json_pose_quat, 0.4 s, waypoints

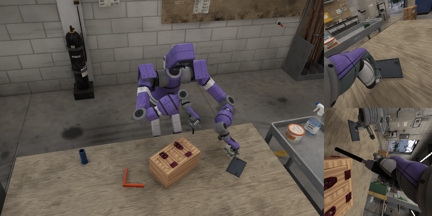R 524 -26 321, 61 -47 -64, 57 82 -6, 0, tips 65 96 78, 21 30 73, 6 27 62, -11 24 57. L 591 275 71, 25 -11 -96, -48 -88 -2, 0, tips 18 -40 105, 19 -55 106, 7 -44 64, -10 -43 57. Base. Camera 1484 -511 1386, -73 23 -64, 27 96 3
{"right": {"position": [0.524, -0.026, 0.321], "rotation": [0.396, 0.259, 0.868, -0.150], "gripper": 0.000, "thumb": [0.065, 0.096, 0.078], "index": [0.021, 0.030, 0.073], "middle": [0.006, 0.027, 0.062], "ring": [-0.011, 0.024, 0.057]}, "left": {"position": [0.591, 0.275, 0.071], "rotation": [0.023, 0.959, -0.248, 0.137], "gripper": 0.000, "thumb": [0.018, -0.040, 0.105], "index": [0.019, -0.055, 0.106], "middle": [0.007, -0.044, 0.064], "ring": [-0.010, -0.043, 0.057]}, "base": [0.000, 0.000, 0.000]}

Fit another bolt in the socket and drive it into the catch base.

{"right": {"position": [0.504, 0.013, 0.266], "rotation": [0.295, 0.377, 0.864, -0.157], "thumb": [0.065, 0.095, 0.080], "index": [0.021, 0.029, 0.068], "middle": [0.005, 0.030, 0.059], "ring": [-0.011, 0.026, 0.052]}, "left": {"position": [0.565, 0.277, 0.072], "rotation": [0.045, 0.911, -0.388, 0.131], "thumb": [0.018, -0.042, 0.104], "index": [0.019, -0.053, 0.105], "middle": [0.007, -0.044, 0.065]}}
